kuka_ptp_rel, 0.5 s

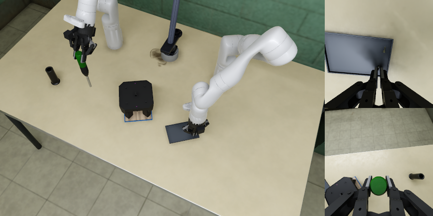R joints 7 -5 -21 112 22 47 133, 449 -211 1107, 53 -5 -85, -12 -99 -1, 31. L joints -31 45 -49 123 58 39 78, 413 319 795, 0 0 -100, -69 72 0, 5. Camera 1017 433 1987, -47 -22 -85, -43 90 1

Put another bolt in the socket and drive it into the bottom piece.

R: GRIP(0.0)
L: PTP_REL {A1 -0.09, A2 1.69, A3 -0.14, A4 -0.54, A5 2.22, A6 0.40, A7 3.75}
L: GRIP(7.6)
